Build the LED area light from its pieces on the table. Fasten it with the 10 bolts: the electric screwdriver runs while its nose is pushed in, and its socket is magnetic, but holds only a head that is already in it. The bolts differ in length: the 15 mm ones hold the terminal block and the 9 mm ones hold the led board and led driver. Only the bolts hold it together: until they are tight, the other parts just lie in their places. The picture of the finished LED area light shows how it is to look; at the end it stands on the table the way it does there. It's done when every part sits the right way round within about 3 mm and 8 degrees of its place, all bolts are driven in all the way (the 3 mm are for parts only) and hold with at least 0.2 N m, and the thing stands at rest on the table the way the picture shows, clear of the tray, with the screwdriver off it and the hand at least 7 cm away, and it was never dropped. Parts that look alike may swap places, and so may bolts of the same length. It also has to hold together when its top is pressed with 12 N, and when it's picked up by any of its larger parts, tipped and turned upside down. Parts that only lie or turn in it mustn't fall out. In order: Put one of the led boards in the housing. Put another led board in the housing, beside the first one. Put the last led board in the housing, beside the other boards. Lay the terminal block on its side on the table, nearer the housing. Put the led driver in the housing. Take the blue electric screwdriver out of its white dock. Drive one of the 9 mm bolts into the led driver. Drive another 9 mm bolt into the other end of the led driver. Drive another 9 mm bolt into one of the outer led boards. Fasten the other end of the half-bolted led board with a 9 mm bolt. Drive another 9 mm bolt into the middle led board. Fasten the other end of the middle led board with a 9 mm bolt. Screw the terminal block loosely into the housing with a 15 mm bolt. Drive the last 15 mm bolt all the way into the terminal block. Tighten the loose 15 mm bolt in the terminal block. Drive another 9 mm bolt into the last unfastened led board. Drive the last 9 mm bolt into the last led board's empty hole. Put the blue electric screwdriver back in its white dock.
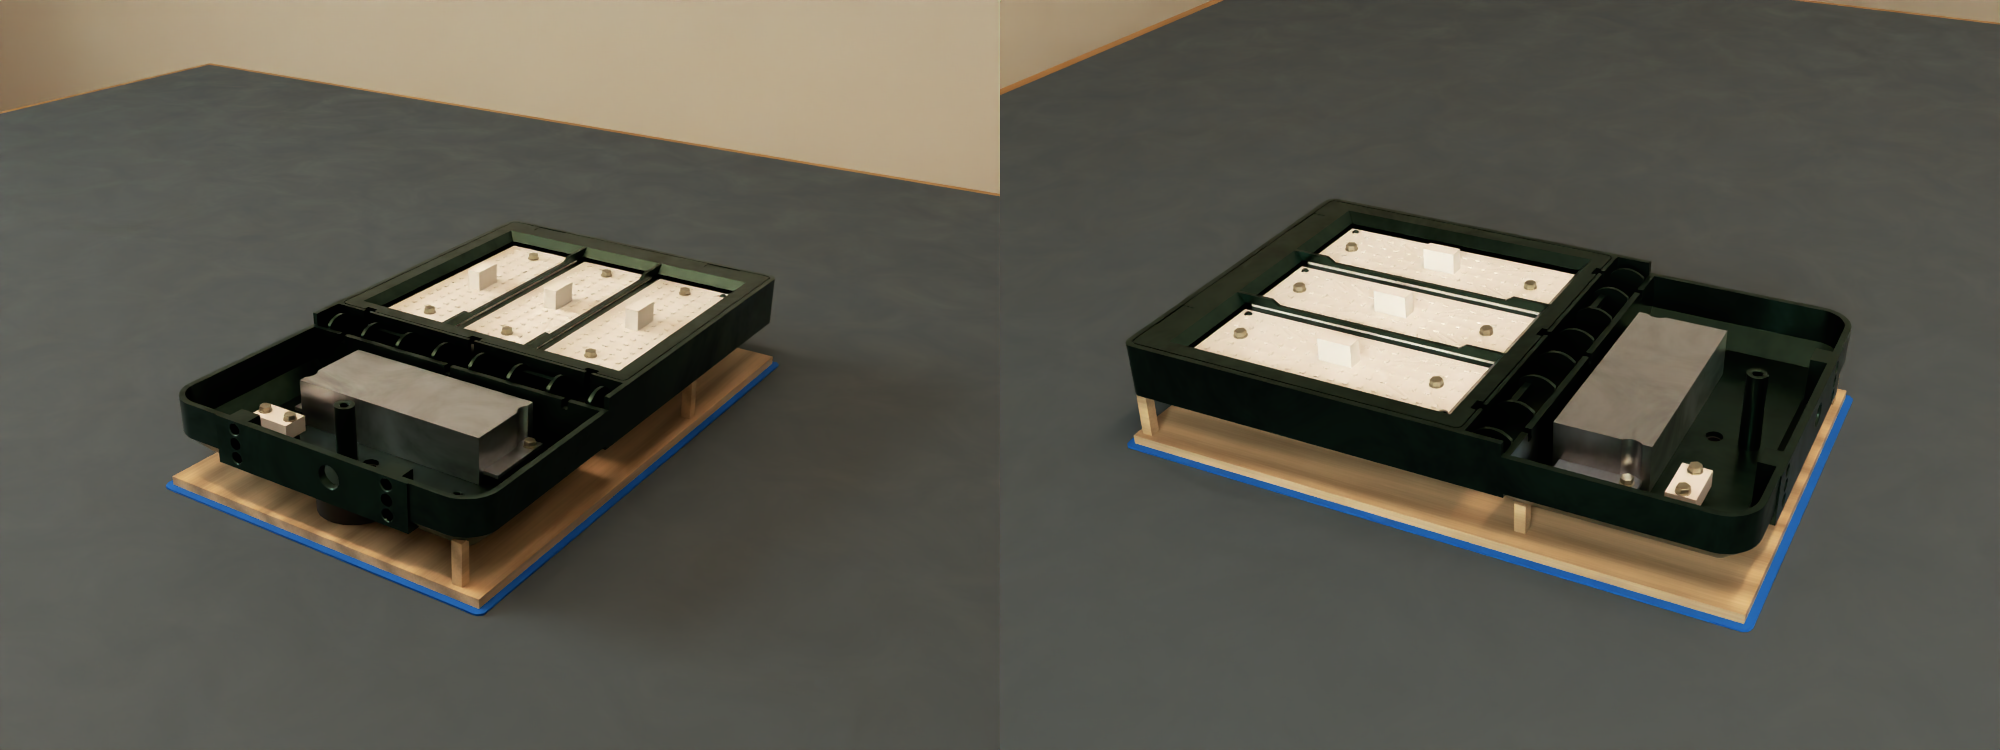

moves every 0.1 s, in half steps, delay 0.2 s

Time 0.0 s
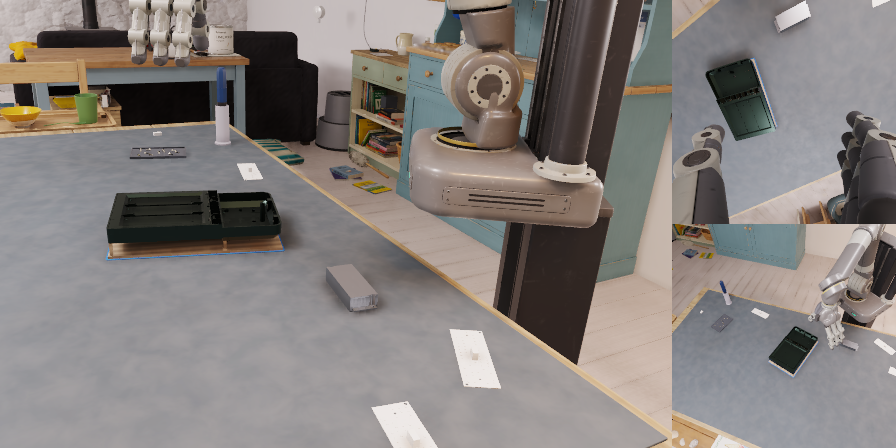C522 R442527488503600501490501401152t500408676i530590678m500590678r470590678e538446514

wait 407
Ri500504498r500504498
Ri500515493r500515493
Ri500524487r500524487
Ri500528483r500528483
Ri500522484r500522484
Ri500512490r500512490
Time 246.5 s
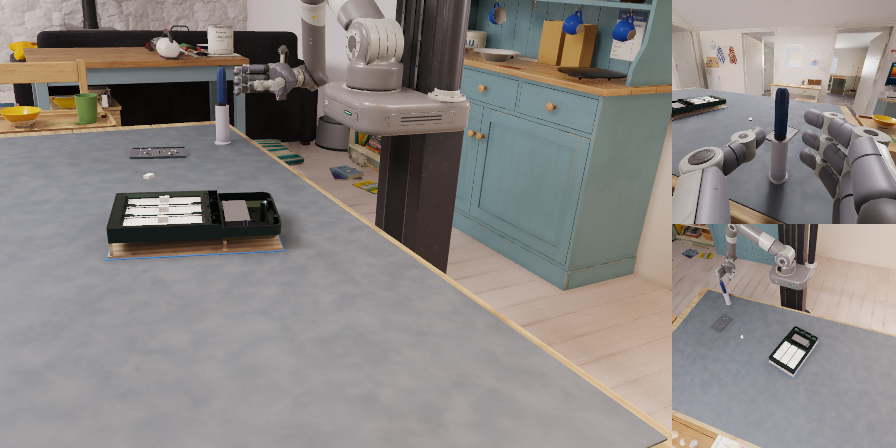C522 R436582723430499429429500570048t500463676i530534678m500535677r470534678e486494722

hold
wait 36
R496500495t500501500
R489504485500498500500t500504499i500499500m500499500r500498500
R479506473502498499500t500506499i500497500m500497500r500497500e470500484
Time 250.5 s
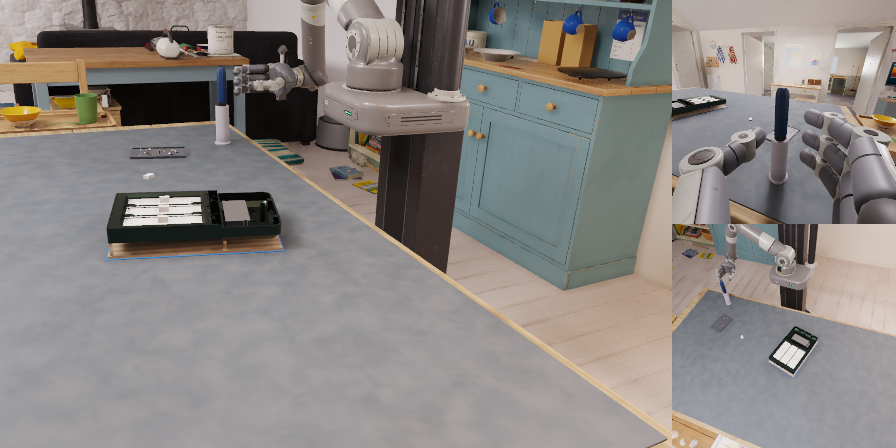C522 R436582723430499428428500570048t500463676i530534678m500535677r470534678e485494722

R470508463501498498500t500508499i500496500m500496500r500496500
R462506459t500499501i500500501m500500501r500500501
R463506461
R467504466502498499500r500502500
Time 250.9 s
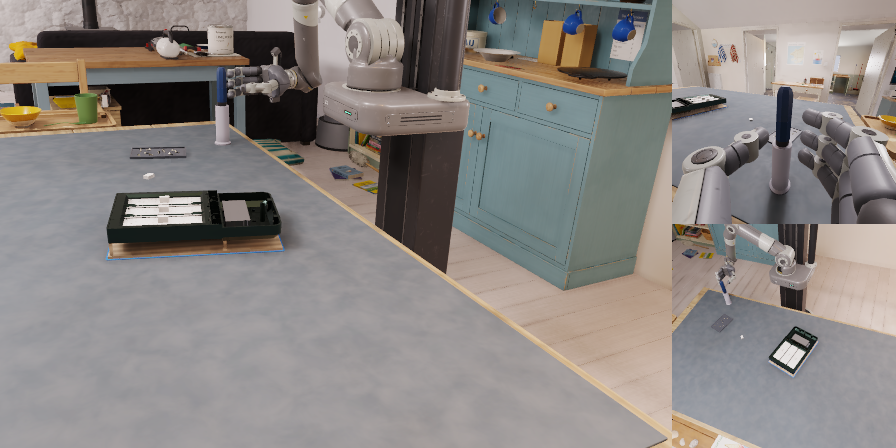C522 R429584715431500427427500569040t500469675i530532678m500532678r470531678e478493718

R473502473i500501500
R481502479
R487502485t500499500
R493500490
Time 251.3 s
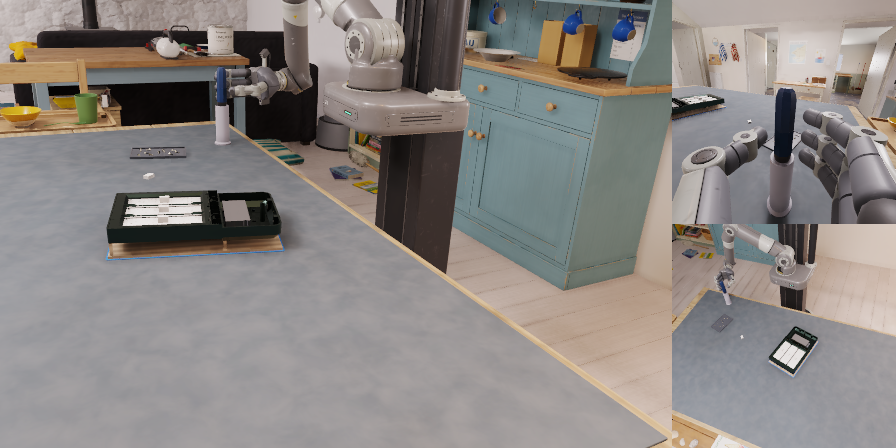C522 R423585709432501427427500568045t500465676i530533678m500533678r470533678e473493714

R494500494
R494500495
hold
hold
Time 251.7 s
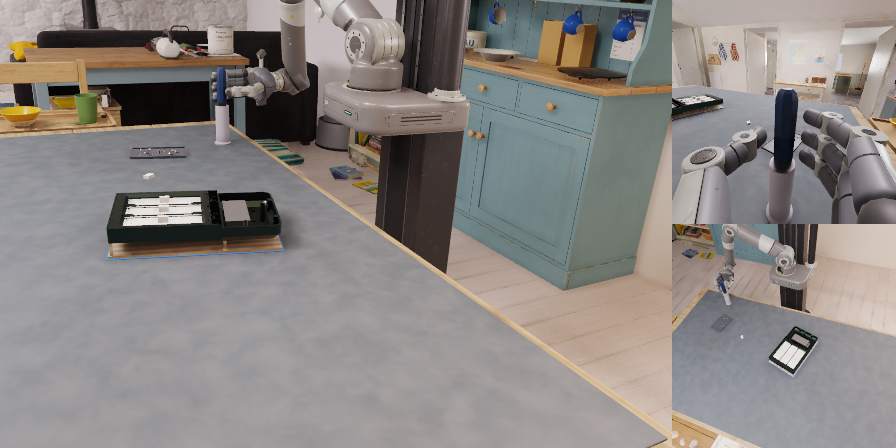C522 R422585707432501427427500568045t500465676i530533678m500533678r470533678e472492713

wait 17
Rt500505500i500495500m500494500r500495500
hold
R500498500t500505500i500495500
Rt500501500i500499500m500499500r500499500
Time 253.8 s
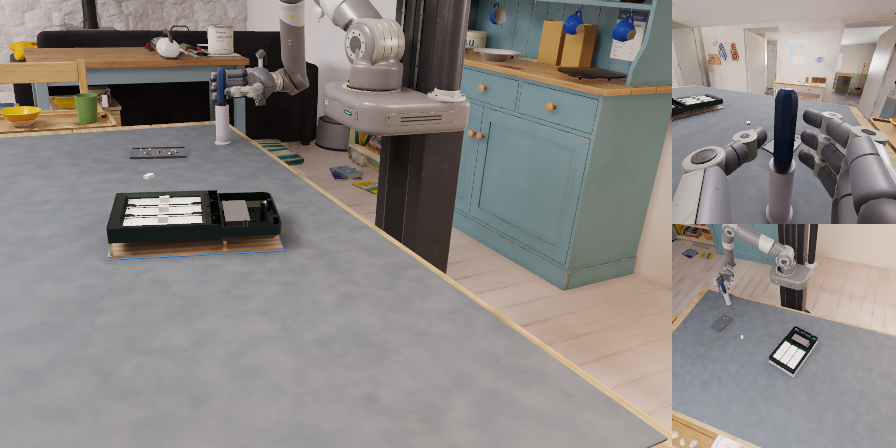C522 R422585707432501427427500568039t500468676i530530678m500530678r470530678e472492712

Rt500505499i500497499m500497499r500498500
Rt500509497i500495498m500495498r500495499
Rt500510497i500494499m500494499
Rt500507498
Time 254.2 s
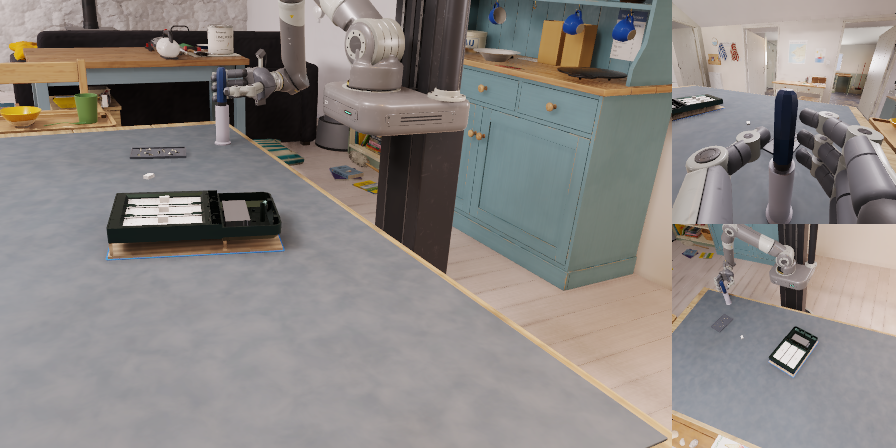C522 R422585707432501427427500568031t500472675i530527677m500526678r470527678e472492712

Rt500496502i500502501m500502501r500501501
Rt500494502i500503501m500504501r500502501
Rt500495502i500502501m500502501r500500501
Rt500498501r500496500
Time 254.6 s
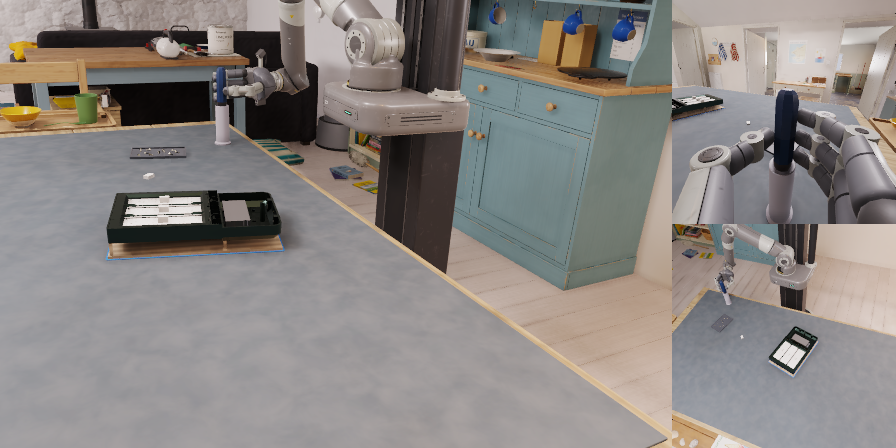C522 R422585707432501427427500568028t500474675i530525678m500525678r470525678e472492712

R500500500
Rr500495500
Rr500495500
Rt500506498i500496499m500496499r500498499
Rt500514496i500492498m500492498r500494498
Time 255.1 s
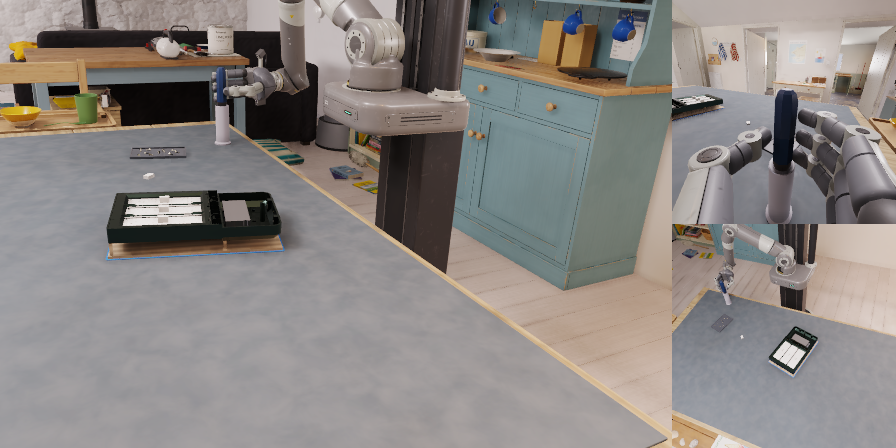C522 R422585707432501427427500568031t500471676i530526678m500526678r470522678e472492712

Rt500521492i500489496m500489496r500491496
Ri500491497m500491497r500490496
Rt500518493i500490497m500490497r500487496
hold
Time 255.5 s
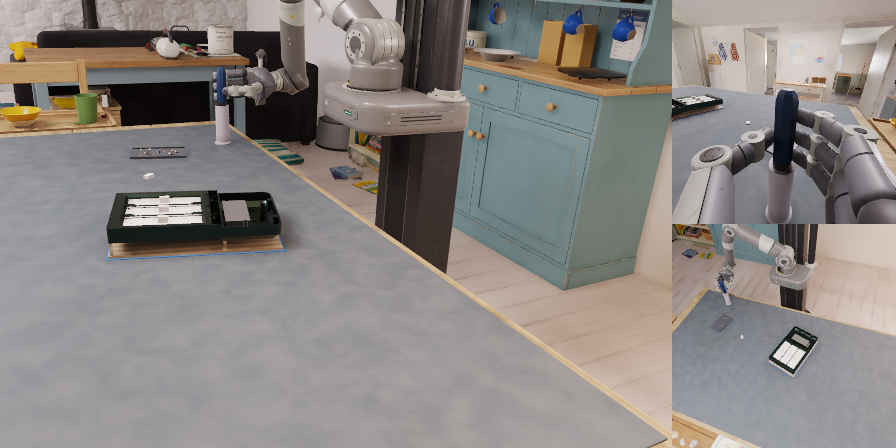C522 R422585707432501427427500568022t500477675i530522677m500522677r470521678e472492712

hold
Rr500488496
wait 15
Rm500490497
hold
hold
hold
hold
hold
hold
hold
Rt500517494
hold
hold
hold
hold
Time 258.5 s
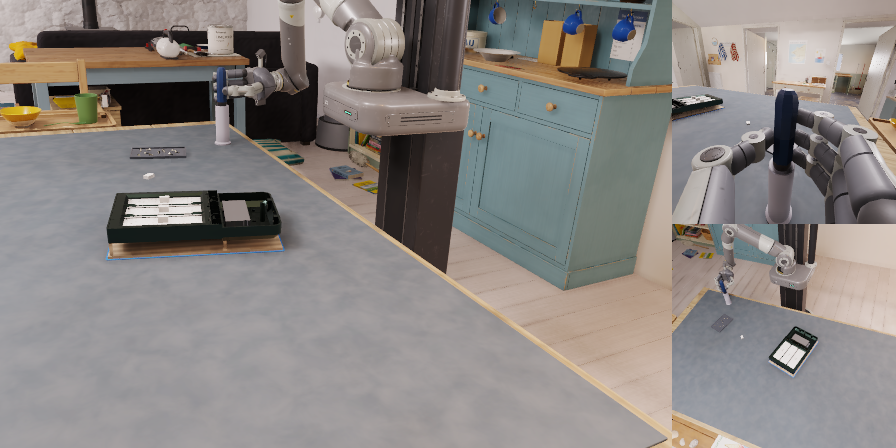C522 R422585707432501427427499568021t500477675i530522677m500521677r470521678e472492712

hold
hold
hold
hold
hold
hold
hold
hold
hold
Rr500487496
hold
hold
hold
hold
hold
hold
hold
hold
hold
hold
hold
hold
hold
hold
hold
Rr500487495
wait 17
R500492500
R501476502
R502454501
R502434501e515452473
R500418500
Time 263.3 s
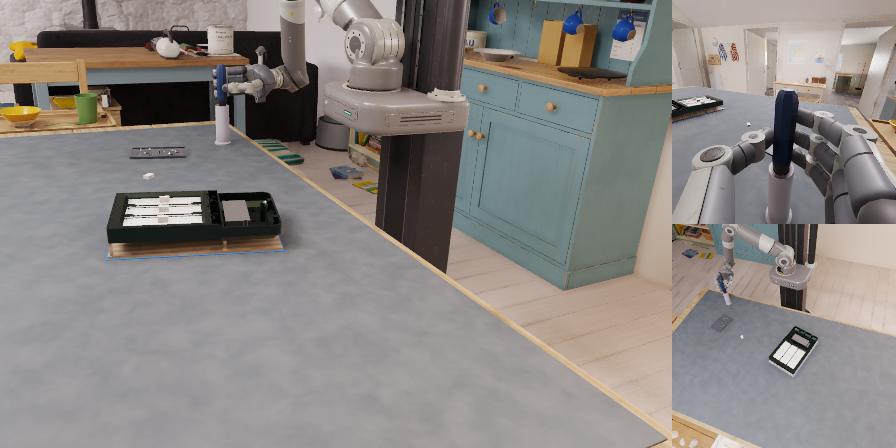C522 R422580708432501427427500568021t500477675i530522677m500521677r470520678e474488711

R498408499
R494408494502496499500
R480420481505490494500
R460442466512484490500e485458431
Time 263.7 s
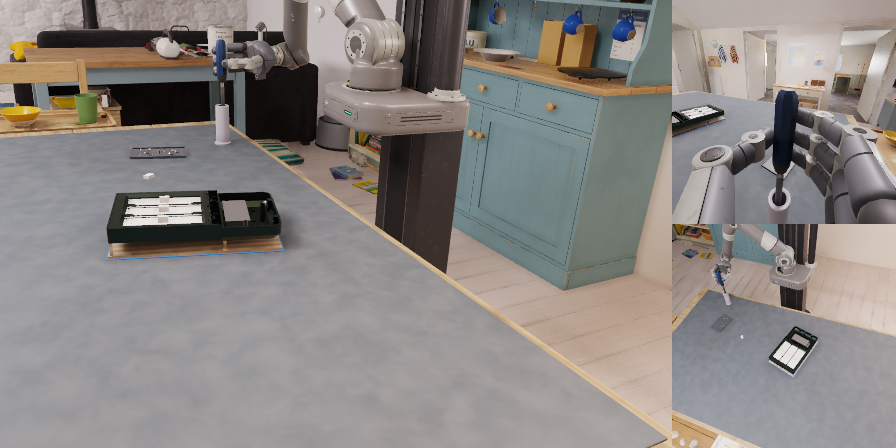C522 R421561707432502426426500568021t500477675i530522677m500521677r470520678e479474701

R442468447521474485500
R431486431526468482500
R429496423530468481500
R435502417532466482500
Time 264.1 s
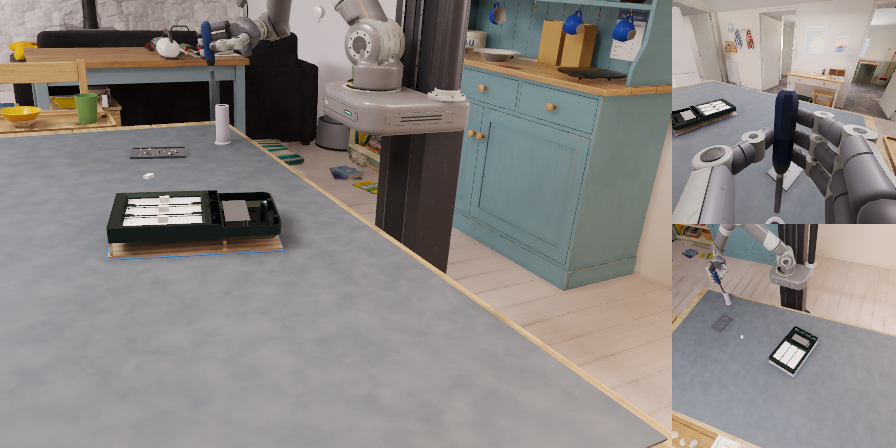C522 R410553696448520417415500553021t500477675i530522677m500521677r470520678e473467685

R445508414533466486500
R451512415536466487500
R455512415536466489500
R462514415538466493500r500488496e482496426
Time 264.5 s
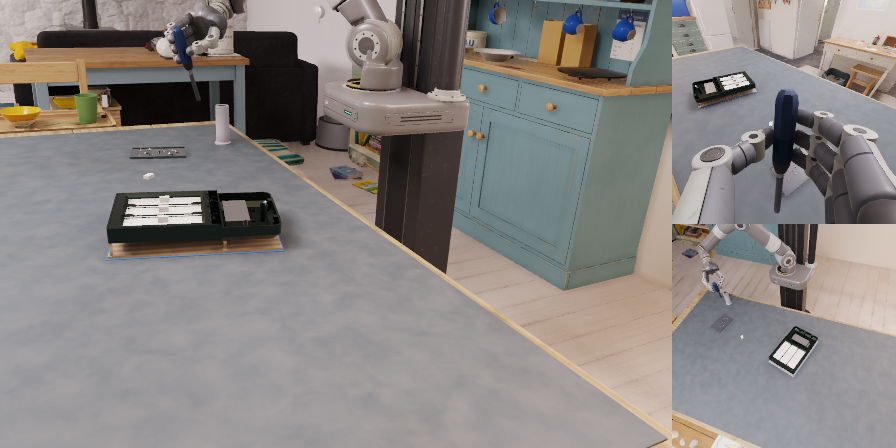C522 R398555677475547415404501528021t500476675i530522677m500521677r470520678e467465669

R469520418538466495500
R474524420539464497500
R479528425538464501500
R485530429539466503500
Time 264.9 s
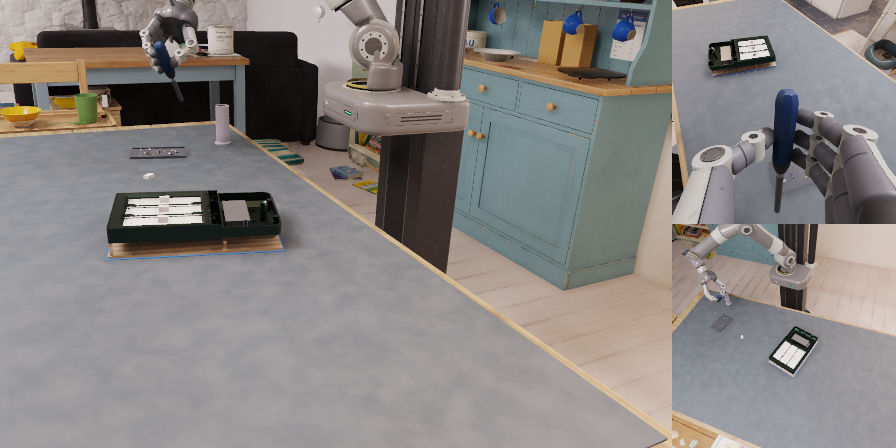C522 R390560659500571429400501501021t500477675i530522677m500521677r470520678e464465653

R488532435539466505500
R493534442538466507500
R496538447536464510500
R500538452537464512500
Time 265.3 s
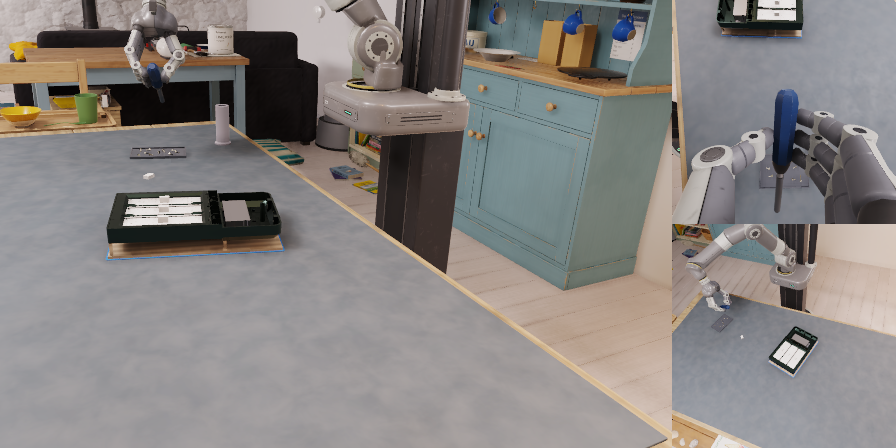C522 R388567645513588454403501474021t500477675i530522677m500521677r470520678e464464639

R504540457536466514500
R504542465535464519500e528494439
R503544474534464521500
R498546480532466522500
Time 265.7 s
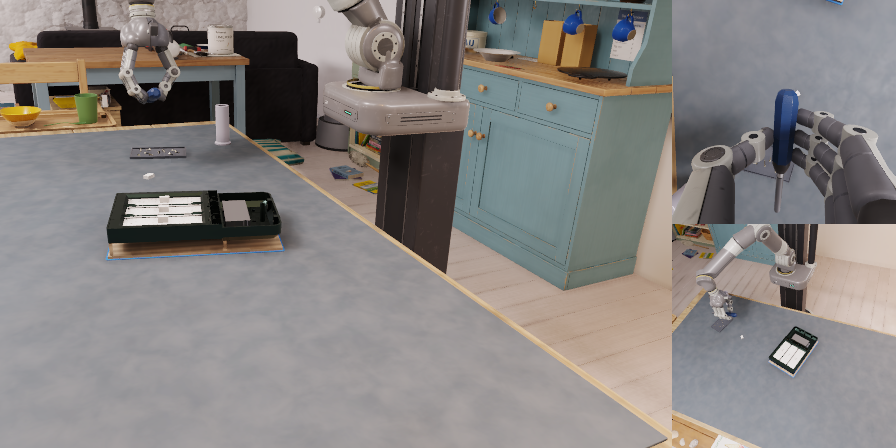C522 R387576636511598483414501449021t500477675i530522677m500521677r470520678e469463626

R496546487530466524500
R493548492529464527500
R489548497527464527500
R482546503525466528500
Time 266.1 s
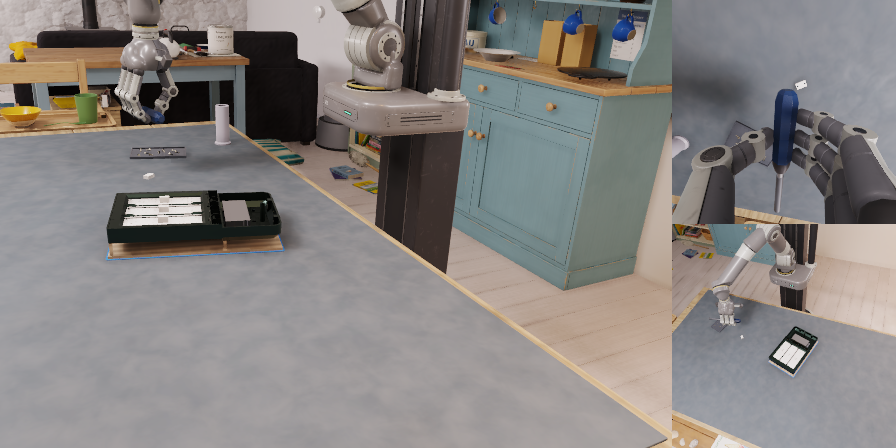C522 R386587632494600507431501428021t500477675i530522677m500521677r470520678e474463616

R480542508521468529500
R481536508516472526500
R484528509513478521500
R488518508508486514500
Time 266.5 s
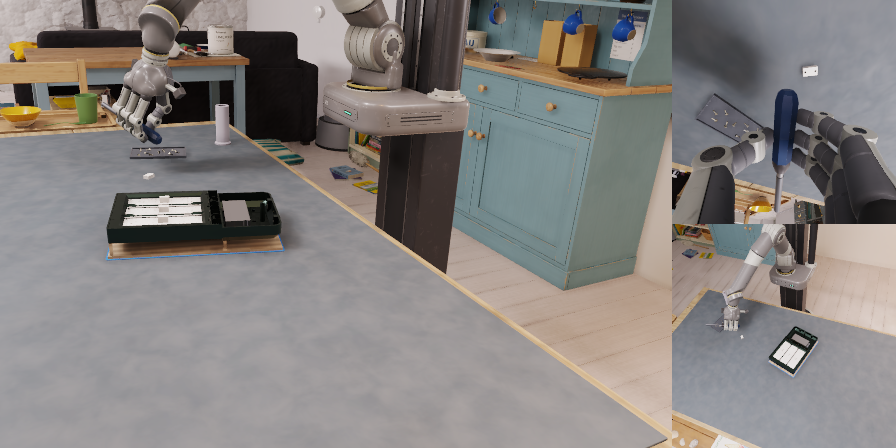C522 R381596632471594518450501413021t500477675i530522677m500521677r470520678e475465610

R495506506504494507500
hold
R502500501
hold
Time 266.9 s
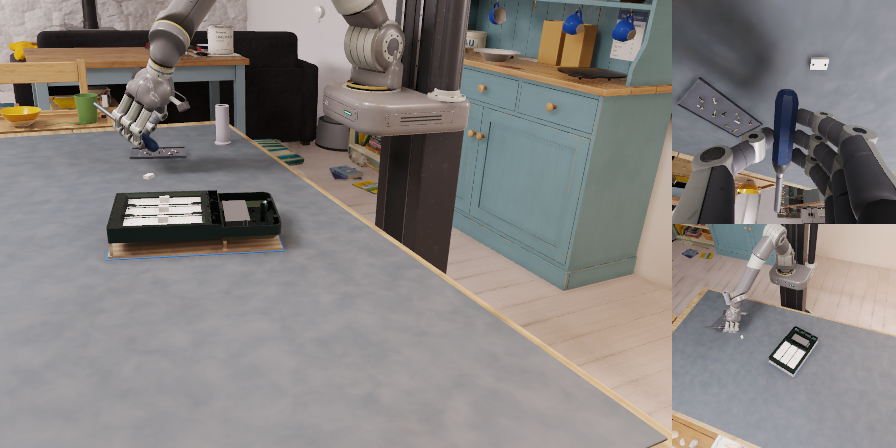C522 R379598633463591520456502410021t500477675i530522677m500521677r470520678e475466608

hold
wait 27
Ri500492498
hold
hold
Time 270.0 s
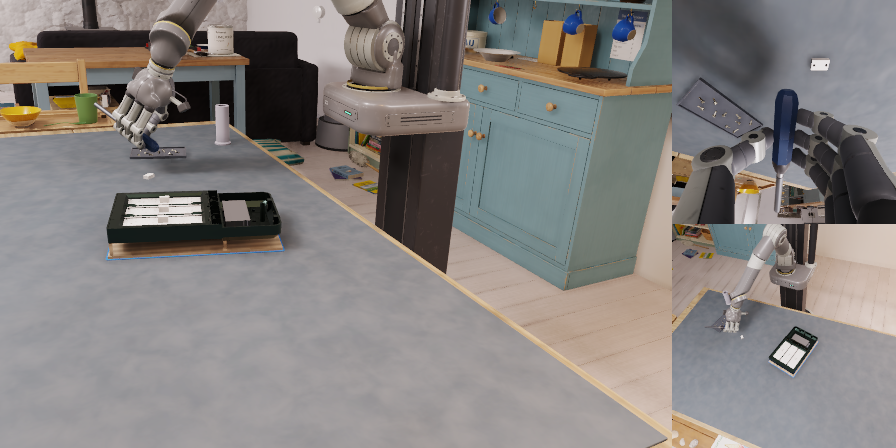C522 R379598633463591520456502410021t500477675i530522677m500521677r470520678e475466608

hold
Ri500491497
hold
hold
hold
hold
hold
hold
hold
hold
hold
hold
Rm500491497
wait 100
Rr500489496
hold
hold
hold
hold
hold
hold
hold
hold
hold
hold
hold
hold
hold
hold
hold
hold
hold
hold
Ri500490497
hold
hold
Ri500491497
hold
hold
hold
hold
hold
hold
hold
hold
hold
hold
hold
hold
hold
hold
hold
hold
hold
hold
hold
hold
hold
hold
hold
hold
hold
hold
hold
hold
hold
hold
hold
hold
hold
hold
hold
hold
hold
hold
hold
hold
hold
hold
hold
hold
hold
hold
hold
hold
hold
hold
hold
hold
hold
hold
hold
hold
hold
hold
Ri500490497
hold
hold
hold
hold
hold
R501498502498502501500
R506498506494512502500
R510496512488524502500
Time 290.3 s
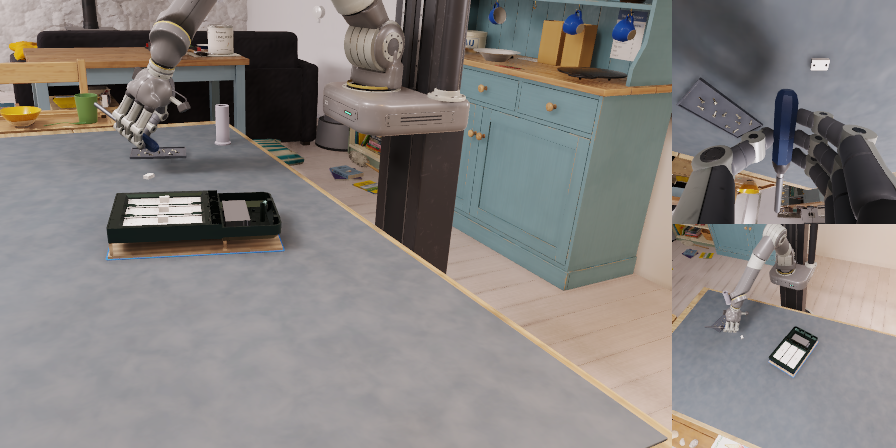C522 R379598633463591520456502410021t500477675i530522677m500521677r470520678e475466609

R512494517482534501500
R509492524477540501500
R508492527475544501500
R507492523473544502500m500492498
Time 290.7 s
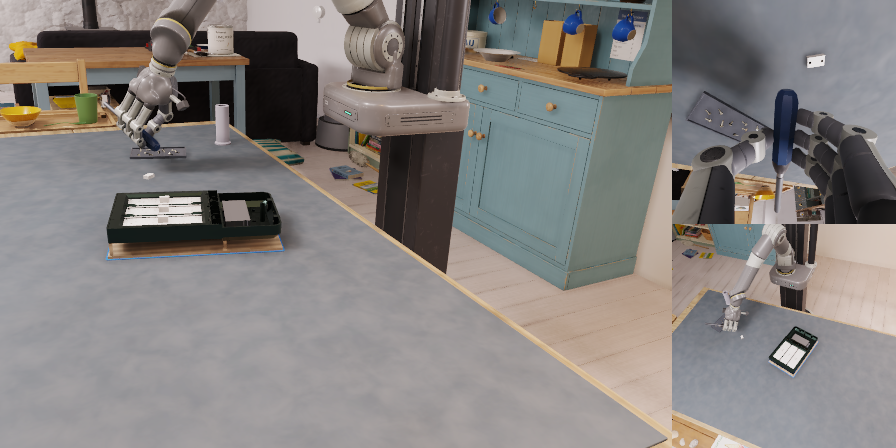C522 R381598637466593517438492422021t500476675i530521677m500521677r470520678e475464612

R508492520473544502500
R506490521475546501500
R504492522475546501500e496498514
R503492522475544501500
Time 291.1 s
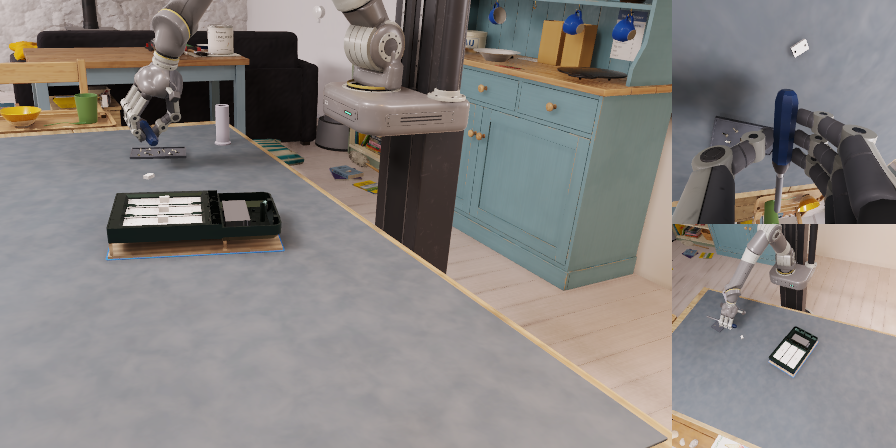C522 R383596643470595509416478450021t500476675i530521677m500521678r470520678e474462619

R503492522475544501500
R502492520475546501500
R502494520475546501500
R500494521477544501500
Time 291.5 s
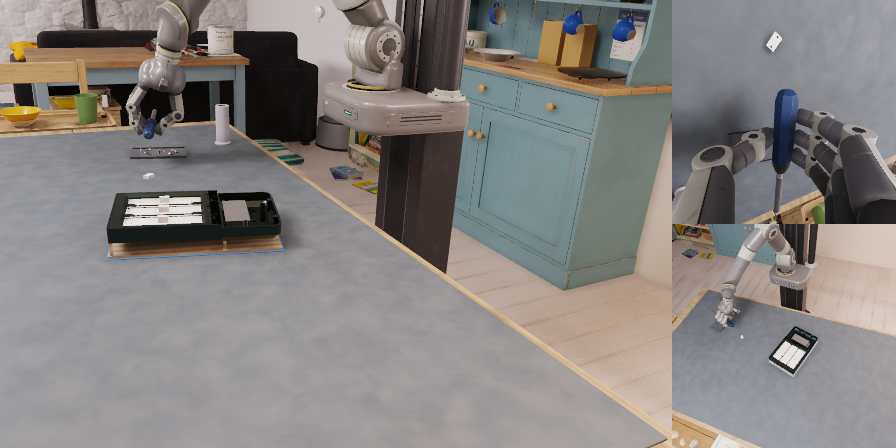C522 R384595648471596501405471488021t500476675i530521677m500521678r470520678e473461623

R498492521478544503500
R496492520476546503500
R496492522475546501500
R493494525476544503500
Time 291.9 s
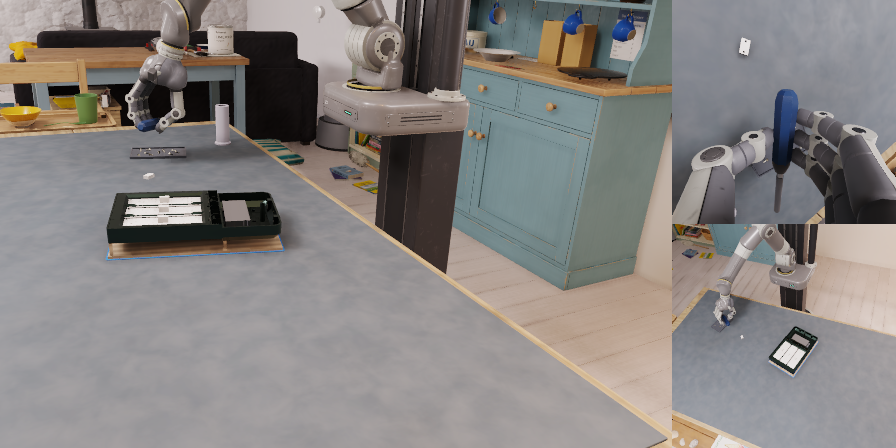C522 R384594652469595494408472527021t500476675i530521677m500521678r470520678e472461627

R491494526476544503500
R491494524476546503500
R491494524476544503500
R492494528476544503500
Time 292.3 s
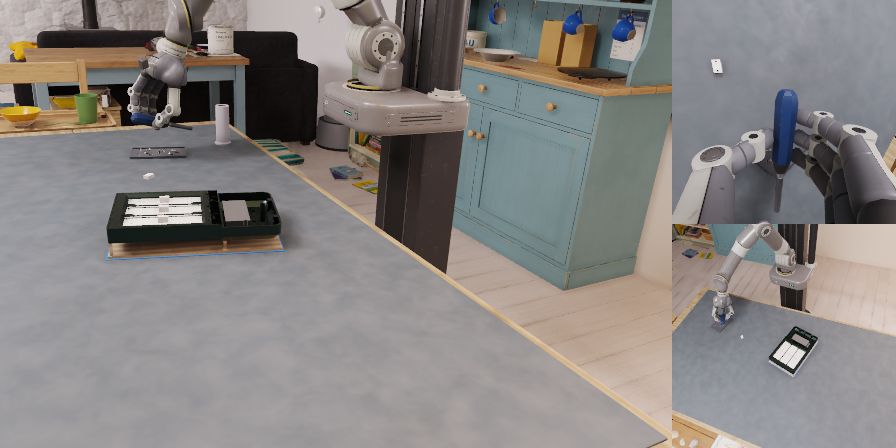C522 R383594657464592487424479562021t500476675i530521677m500521678r470520678e470461632

R489494533476546503500
R489494533476546505500
R489494533475544506500
R490494536475544506500e489506512
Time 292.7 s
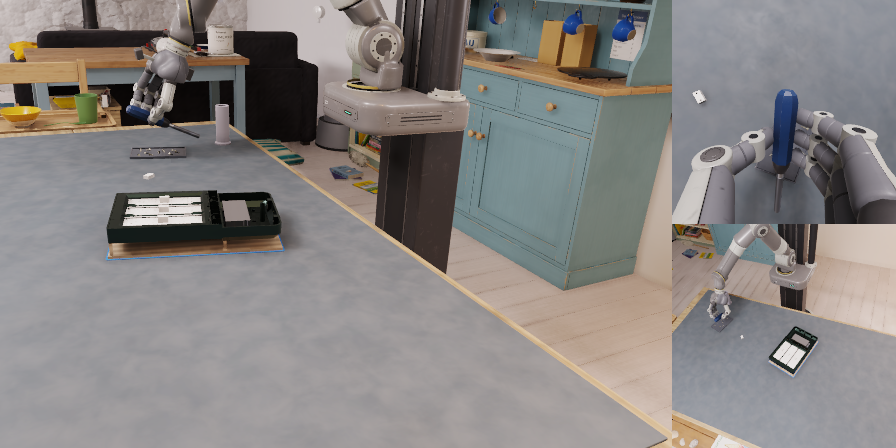C522 R381593663457589484452492587021t500477675i530521677m500521678r470520678e469461636

R489494541476546505500
R489494539476544505500m500491497
R490494543475544506500
R493496546475544506500
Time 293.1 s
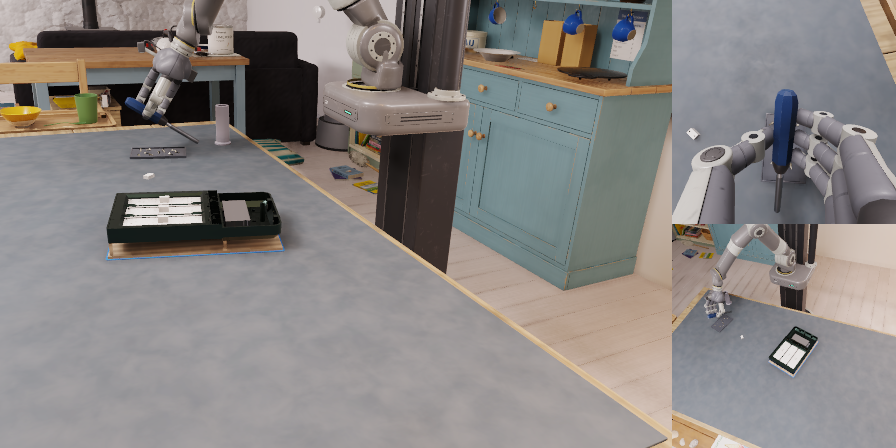C522 R378592671448584484484509598021t500477675i530521677m500521678r470520678e466463638

R493500546475544506500
R492504548475546506500
R493510552475546508500
R495514554476544509500
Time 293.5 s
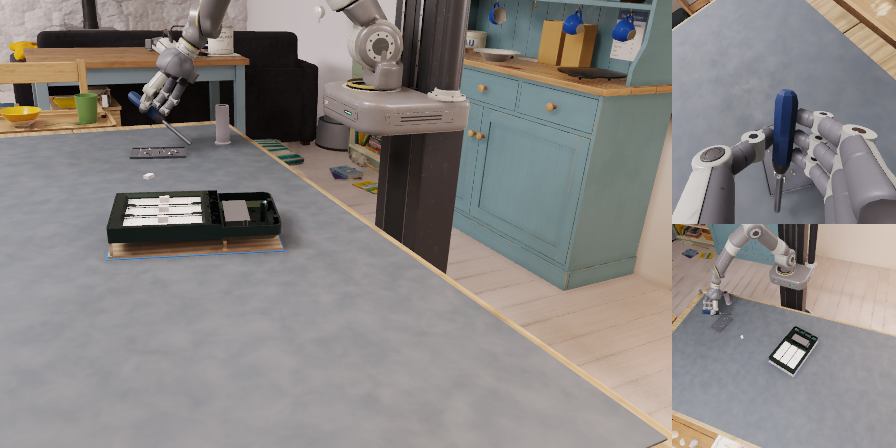C522 R376592680440579487517529594021t500477675i530521677m500521678r470520678e463465642

R500518556475544508500
R501520558475544508500
R503522558478542509500
R504522553478540509500
